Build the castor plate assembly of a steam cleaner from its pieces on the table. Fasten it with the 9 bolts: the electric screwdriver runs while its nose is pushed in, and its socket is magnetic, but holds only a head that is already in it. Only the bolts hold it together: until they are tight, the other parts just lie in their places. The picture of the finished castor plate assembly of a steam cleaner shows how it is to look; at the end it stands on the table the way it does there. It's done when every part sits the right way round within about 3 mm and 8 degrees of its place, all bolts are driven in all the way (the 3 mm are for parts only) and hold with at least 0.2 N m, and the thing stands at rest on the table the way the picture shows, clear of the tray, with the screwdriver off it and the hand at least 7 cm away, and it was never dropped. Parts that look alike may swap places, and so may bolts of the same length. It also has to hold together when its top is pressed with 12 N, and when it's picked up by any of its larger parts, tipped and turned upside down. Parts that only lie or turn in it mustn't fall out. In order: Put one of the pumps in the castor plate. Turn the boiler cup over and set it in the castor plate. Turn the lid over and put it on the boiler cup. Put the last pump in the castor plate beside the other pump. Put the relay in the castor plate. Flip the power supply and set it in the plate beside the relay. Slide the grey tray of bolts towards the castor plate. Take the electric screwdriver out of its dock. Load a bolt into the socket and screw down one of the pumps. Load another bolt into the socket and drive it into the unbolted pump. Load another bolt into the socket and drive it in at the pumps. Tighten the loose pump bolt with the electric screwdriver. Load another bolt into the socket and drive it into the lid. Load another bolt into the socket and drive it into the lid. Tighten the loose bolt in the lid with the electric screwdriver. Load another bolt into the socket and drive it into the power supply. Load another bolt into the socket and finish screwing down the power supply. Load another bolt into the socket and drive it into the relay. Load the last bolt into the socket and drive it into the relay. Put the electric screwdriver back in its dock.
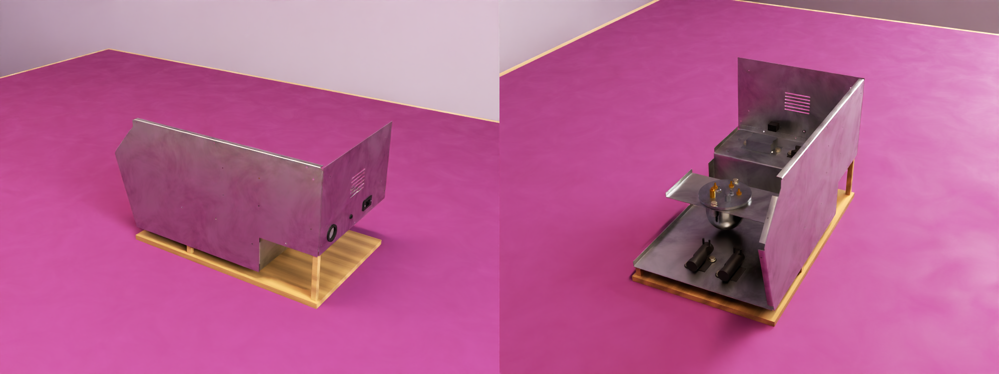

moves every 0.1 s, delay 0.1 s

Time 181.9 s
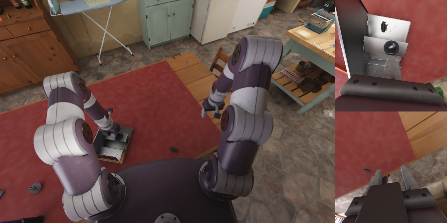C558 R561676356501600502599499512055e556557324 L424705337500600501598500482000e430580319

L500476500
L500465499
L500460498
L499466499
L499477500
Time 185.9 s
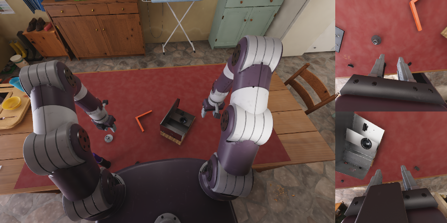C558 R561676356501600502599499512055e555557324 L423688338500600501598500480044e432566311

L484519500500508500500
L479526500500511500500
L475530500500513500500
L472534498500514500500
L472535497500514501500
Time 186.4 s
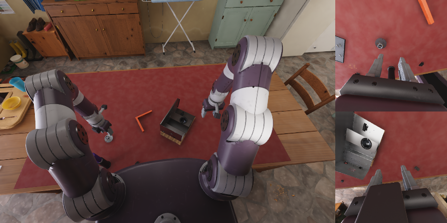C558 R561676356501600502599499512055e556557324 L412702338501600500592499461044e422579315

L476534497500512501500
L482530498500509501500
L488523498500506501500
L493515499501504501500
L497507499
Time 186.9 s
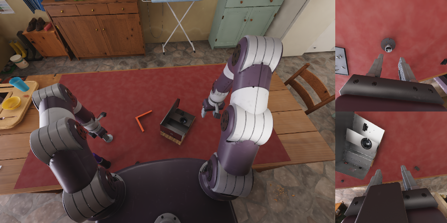C558 R561676355501600502599499512055e556557324 L403716337500600499585499447044e415593317

hold
L500500499500500500500
hold
hold
hold
hold
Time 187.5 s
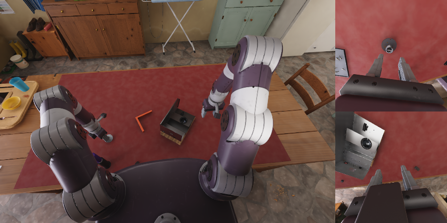C558 R561676356501600502599499512055e556557324 L403717337500600500585500447044e415594317

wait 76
L501500500501500500494
L501505503505500500500
L501511506509500501500
L500519508511500502500
L499524508512500502500
L500522506510500501500
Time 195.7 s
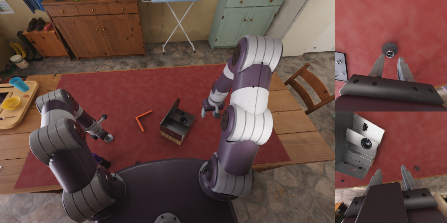C558 R561676355501600501599499512055e556557324 L403723340499599511585507448038e416602312

L501516503
L501510502
L500506502
hold
hold
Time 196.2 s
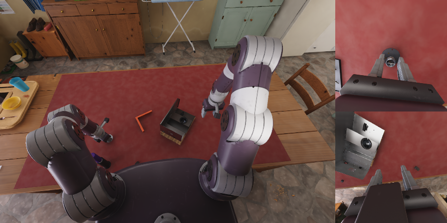C558 R561676356501600501599499512055e556557324 L403730342498598518585511448038e418609309

hold
L500499499500500500462
hold
hold
hold
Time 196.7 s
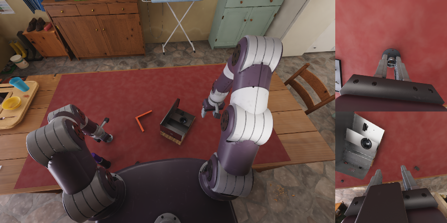C558 R561676356501600502599499512055e556557324 L403730342499598518585511448023e418609309

hold
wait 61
R500499499500500500513 L501499499
R500499501501500500500 L501496499
R500499504503500500500 L501490499
R500500508507499499500 L499483500501500502500
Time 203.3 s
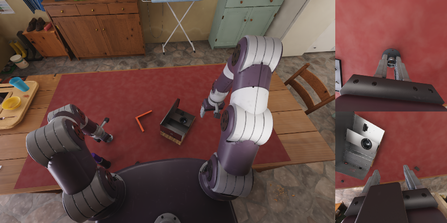C558 R561676356501600503599499512068e556557324 L403729342498598518585511448023e418608309

R500500512511499498500 L498476501501501504500
R500499517514499498500 L498475502501502508500
R500499522516499498500 L496476505502503512500
R500499524518498498500 L496481507502504516500
R499499523518498498500e498506499 L495485508503505518500
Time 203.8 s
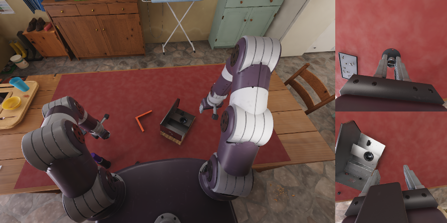C558 R561677367504596528599492514068e555557324 L401717345483596522579526445023e422597311

R498498522518499498500 L495488508503505519500
R499498520518499498500 L495487507504505519500
R499497519517499498500 L497485509505507519500
R498498517517499498500 L500486511505509519500
R496498516516497498500 L503486514506511518500
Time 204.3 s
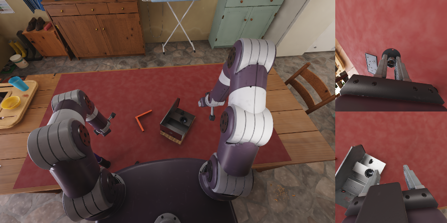C558 R560674377507583555598484512068e554560326 L399709350455584532559554440023e431594314

R494498514515494498500 L507485515506514515500
R489498511514489497500 L513485517506518511500
R485497510513484495500 L517485518506521508500
R480498507512477493500 L522485520506523505500
R475499503511471491500 L525487520506524502500e500496497
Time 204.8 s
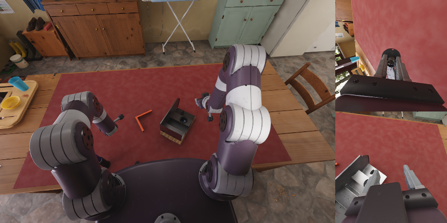C558 R554674383497568574592472529068e554566330 L406702359455570556526570433023e437594312

R471499500511468491500 L529487519507524500500
R470499499511467491500 L533487517508524499500
R469499496513468492500 L535487514508524498500
R469498494514468494500 L537486512508524497500
R468498490515468495500 L537486510509524495500
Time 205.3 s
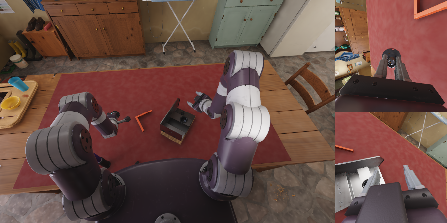C558 R538673383464554576558449564068e558573333 L423695368484561578498578438023e436592310

R468498487517468496500 L538487508509524494500
R468498484518469497500 L540486505509523493500
R470497481518469499500 L542485503509523493500
R472496479519470500500 L543485498509524492500
R475496476520471501500 L543485493509524491500
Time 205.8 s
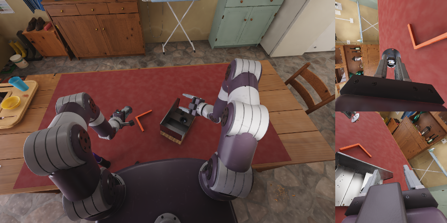C558 R522672375428535560518426565068e563583336 L445688371524547585485588455023e434593309

R477497474521471502500 L542485490508525490500
R479498472522471504500 L541485488508525490500
R481498471522472505500 L539486485509525490500
R482498471522473505500 L539485482509525489500
R485498472522473506500 L536485479508526489500
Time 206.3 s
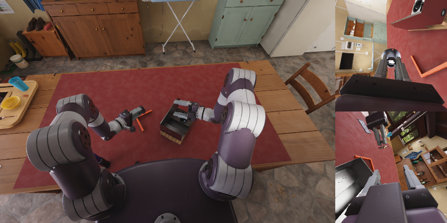C558 R511671362405513528497406535068e565595339 L467681365565527570486596475023e432597311

R488497472522473506500 L533486477508527490500
R489498473519476506500 L530486474508528490500
R489500476516480505500 L528485471508529490500
R488500482512485504500 L524486472508527492500
R487500488507491503500 L519489475507524493500
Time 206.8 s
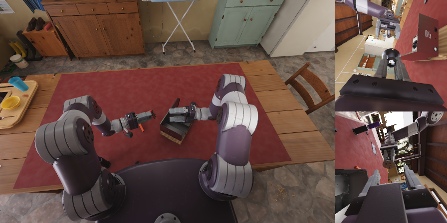C558 R505670350400501491499400503068e560603341 L482673351594506533495600494023e432603315

R487500492503495502500 L513492481505519495500
R490499495 L507495488503513497500
R494498497501500500500 L503497494502507499500
L501498497
hold
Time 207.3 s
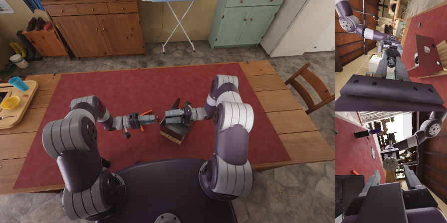C558 R501670348401500487500400500068e557603342 L486671346599500513500600500023e434606317

hold
hold
hold
L500499499
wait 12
R497500499
R492501498499500500500
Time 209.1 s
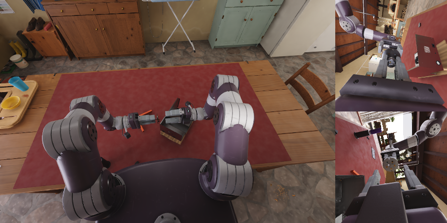C558 R500670348401500487500400500068e556603342 L486671346599500513500600500023e434606317

R486500497
R480500497499500500500 L500499499
R480499497
R483500496499501500500
R488499497
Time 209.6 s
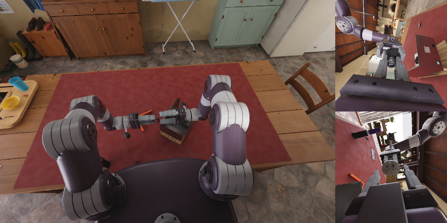C558 R492671347401499487501400502068e549604342 L487671346599500513500600500023e434606317

R493500497
R497500498
hold
R500499499500500500460
R500499499500500500460
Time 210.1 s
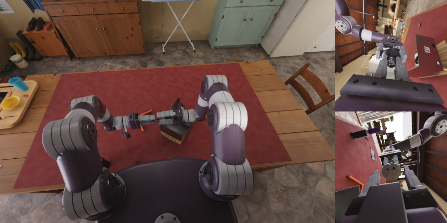C558 R489671346401499488501400502063e547604342 L486671346599500513500600500023e434606317

R500499499500500500460
R500499499501500500490
R500499499501500500490
R500499499500500500490
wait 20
L500499499500500500514
hold
hold
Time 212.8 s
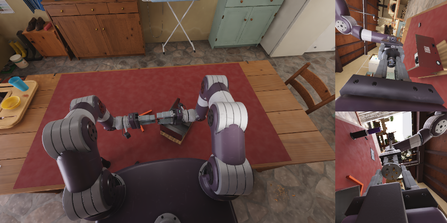C558 R489671346401499488501400502054e547604342 L486671346599500513500600500037e434606317

hold
R501499499 L499499499
R506499500 L495499499
R511500501499501500500 L489499499501499500500
R514501505495504499500 L483499502503495502500
R515501510491507498500 L479500507506491504500
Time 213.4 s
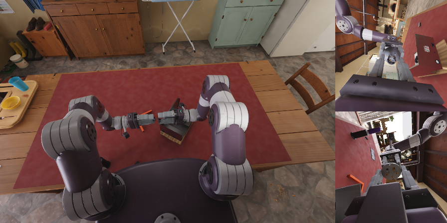C558 R492671347401499489500400503054e551604342 L483671346599501514499600501037e431605316

R514501515485511496500 L476500514509485507500
R511502519480515494500 L475501519512480510500
R507503522476519494500 L475500523514477514500
R505504524474521494500 L475501525515476518500
R506505524473521495500 L474501524514477521500
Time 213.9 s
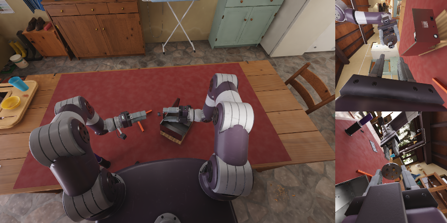C558 R498673357401508513498407537054e555599341 L471671356588511546479596517037e427598310

R507505524473521496500 L473502522512478523500
R509504524473523498500 L471502519510480525500
R511504523473524499500 L469502517509482527500
R513504523474524500500 L467501516506483529500
R514503523475524501500 L466501515504485529500
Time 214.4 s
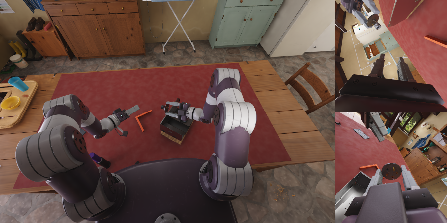C558 R503676370413526543517436574054e553591340 L455673367556531577434573520037e430588304

R515504522475525503500 L464501511502487529500
R516505520476526505500 L464501507500488529500
R517505518477527506500 L464500503497489529500
R518503516479527507500 L466500500495490528500e514487487
R519503514480528508500 L468499497493491526500
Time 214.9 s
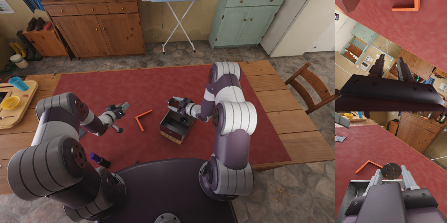C558 R511679381435543562557474578054e549585339 L436674371518549585405530503037e435580298

R519503512481528509500 L469498494492492525500
R519503512483528510500 L470498491489493522500
R518503510484528511500 L473500488487494519500
R517503508485528512500 L477501485485495515500
R517503506486529512500 L482501483483496510500
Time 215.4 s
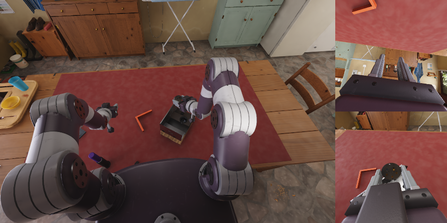C558 R521680387460555573590509543054e544580337 L421673367486565575401490490037e439574293

R517503504487529513500 L488501482483496504500
R516502503488528513500 L492501483483497500500
R515502502488528513500 L496502482483498497500
R513503500487527512500 L498502482483498495500
R510504497486523509500 L499502480483498494500e492483514
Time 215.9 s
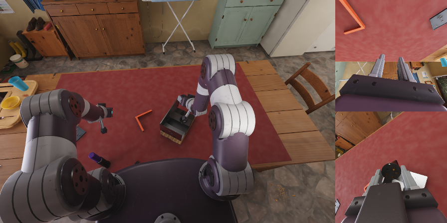C558 R530683389483566573593536490054e540576336 L416675358481583552402484490037e439568293

R506505496486517506500 L499501478483498493500e487477525
R503506494485511503500e496492498 L499501476483498493500e486478525
R501508491484506501500 L499502475483497493500
R500505488484503499500 L500501473483497493500e492492509
R499502487485500498500e498493498 L501498473483498494500
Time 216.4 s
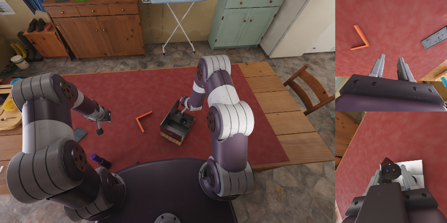C558 R532691386493583556584535458054e538576335 L416680347491597524401493489037e434564300

R498504487484499498500 L503498476484498494500
R498506486483499498500 L504499481487498495500
R499503487484499498500 L503497488491499496500
R500504486484499498500 L502500491494499498500
R501503485484499498500 L501499495497499499500
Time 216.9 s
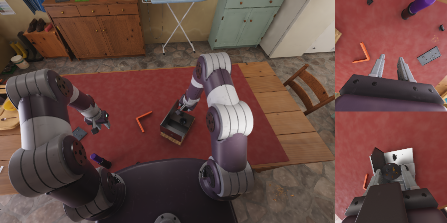C558 R531694380496595530585519452054e537575335 L417680337500600501401500488037e432564302

R501502484484499498500
R501501485485500498500 L500499499
R500501488488500498500
R500501491492500499500
R500500494495500499500
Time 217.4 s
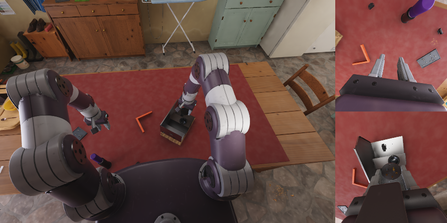C558 R531696373499600505586503449054e536577337 L417680337500600500401500487037e432564302

hold
R500499498
hold
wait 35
R500503498
R500510497499500500500
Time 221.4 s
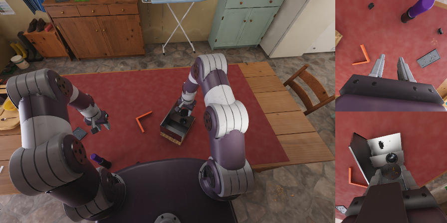C558 R531696372500600502586501449054e536578337 L417680337500600500401500487037e432564302

R500520497
R500532499499501501500
R500538499
R501535499
R501526498
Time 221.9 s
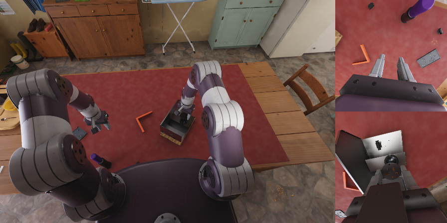C558 R531710372499600499586500448054e535592342 L417680337500600500401500487037e432564302

R501515498
R501506499
hold
hold
R500499499
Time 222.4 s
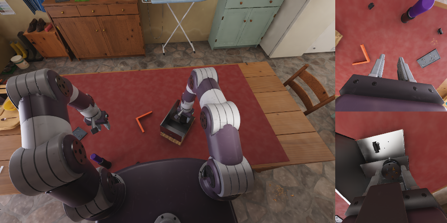C558 R531717372499600500586501449054e536596343 L417680337500600500401500487037e432564302

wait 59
R501502499
R501505499
R501509499
R501512499
R501511499
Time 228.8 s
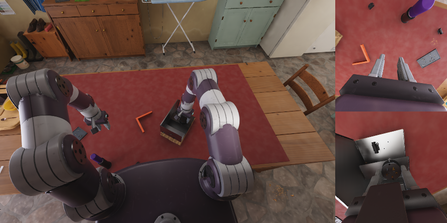C558 R531720371499600500586500449054e536599344 L417680337500600500401500487037e432564302

R501508499
R501505499
R500503500
R500501500
hold
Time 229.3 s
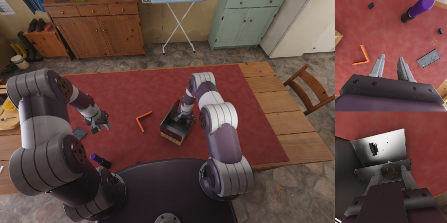C558 R531723372499600500586500448054e535602344 L417680337500600500401500487037e432564302

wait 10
R500500499
R500499499
hold
R500499499500500500515
R500499499500500500508
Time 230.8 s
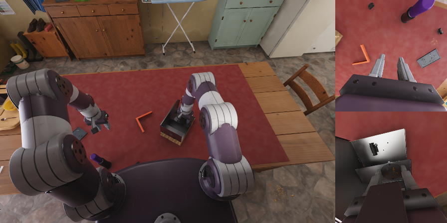C558 R531723372499600500586500448066e535602344 L417680337500600500401500487037e432564302

hold
hold
R501499499
R501495499
R500490499
R500479499
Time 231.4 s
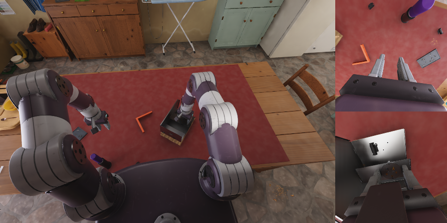C558 R531721371499600500586501449062e535600344 L417680337500600500401500487037e432564302

R501469499
R501466500
R501472499
R500483499
hold
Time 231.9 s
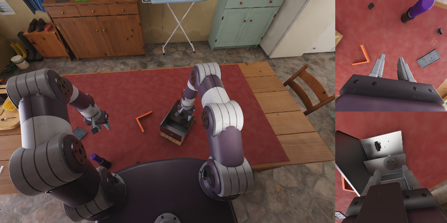C558 R531708372499600500586501449062e536588341 L417680337500600500401500487037e432564302

hold
hold
R501499499
hold
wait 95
L499500499500500500493
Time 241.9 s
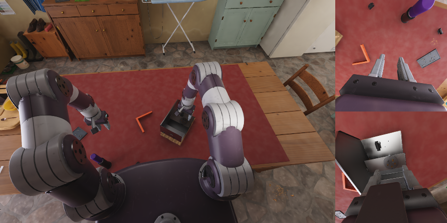C558 R531708372499600500586500449062e536588341 L417680337500600500401500487037e432564302

L496502497500499500500
L491505494500497500500
L483509489500494500500
L475514484500491500500
L468519481500488500500
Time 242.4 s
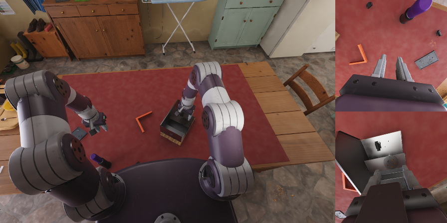C558 R531708372499600500586501449062e536588341 L412683334500600500402500481030e427567302

L464522478500486501500
L462524477500486501500
L461524477500486501500
L461524477500486501500
L462524477500486501500
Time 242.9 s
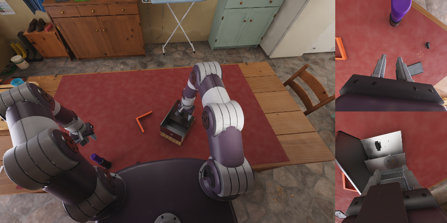C558 R531708372499600500586500449062e536588341 L393696323501600500409501458030e412577299

L464523477500486501500
L464523477500486501500
L463524476500485501500
L462524475500485501500
L462524475500486501500
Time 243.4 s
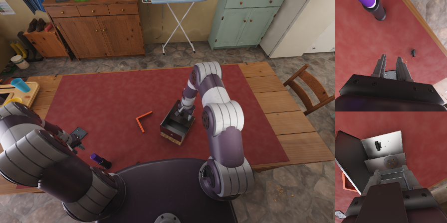C558 R532708372499600500586500449062e536588341 L374709311501600500423501436030e397590292

L462524476500486502500
L463524478500486502500
L466523481500487501500
L472522484500490501500
L479519487500492501500
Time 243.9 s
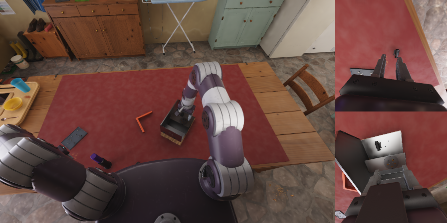C558 R532708372499600500586500449062e536588341 L355722301501600500441501419030e387606284

L488514492500495502500
L495509496
L498504498500499501500
hold
hold
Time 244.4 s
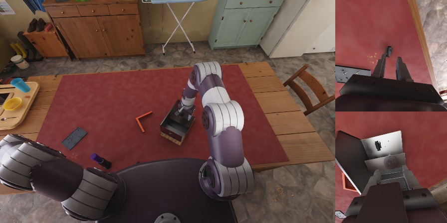C558 R532708372499600500586500449062e536588341 L350728298500600500446500416030e386612283

hold
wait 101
L501498499500500500494
L502503501
L504510504500501500500
L506517505
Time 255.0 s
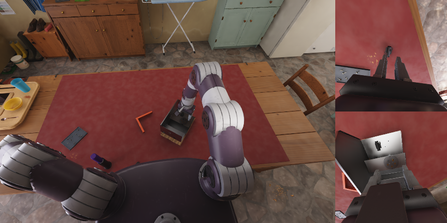C558 R532708372499600500586500449062e536588341 L351729298500600500446500416024e386614284

L506520505500501501500
L504517503
L502511501
L500505499
hold
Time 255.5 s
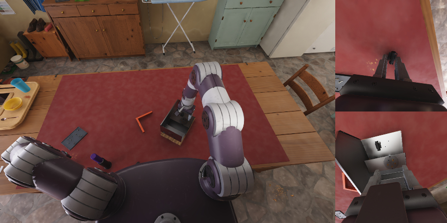C558 R532708372499600500586500449062e537588341 L352737300500600500445500417024e387621285

hold
L501499500500500500476
hold
hold
hold
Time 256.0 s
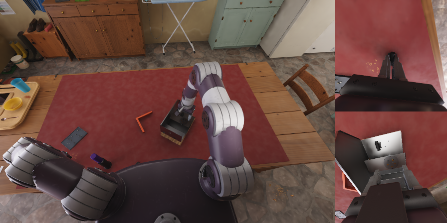C558 R532708372499600500586500449062e536588341 L352738300500600500445500417012e387622285

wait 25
L501497499
L501492499
L501486500
L501478500
L501469499
